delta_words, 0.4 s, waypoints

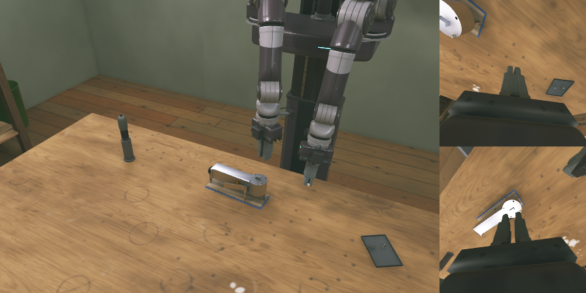R 139 671 937, 0 100 0, 56 0 -83, 14. L 272 723 864, -16 97 -21, 98 13 -11, 3. Base. Camera 861, -1 56 83, 100 1 0

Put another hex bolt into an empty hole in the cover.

R right 0 L left 9 up 1 away 7 tipnear 6 cw 5 tipleft 2 open 2 B500500500
